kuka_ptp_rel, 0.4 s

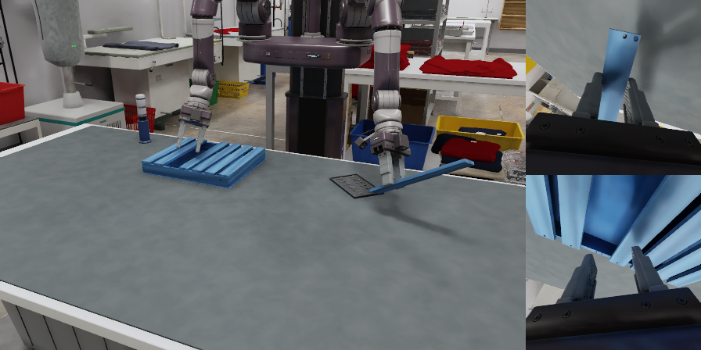R joints 5 50 38 88 -2 -26 -36, 502 -221 84, 48 -2 -88, -47 84 -28, 50. L joints 25 63 28 73 -3 -25 35, 566 416 93, 60 25 -76, -71 61 -36, 32. Torso joints 815. Base. Camera 1628 515 532, -85 -36 -38, -39 92 0

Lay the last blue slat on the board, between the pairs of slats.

R: PTP_REL {A1 2.40, A2 4.99, A3 0.11, A4 -6.94, A5 -19.03, A6 -14.07, A7 -1.89}
L: PTP_REL {A1 -3.66, A2 -4.29, A3 3.25, A4 6.13, A5 -19.54, A6 -14.81, A7 18.56}
L: GRIP(21.6)
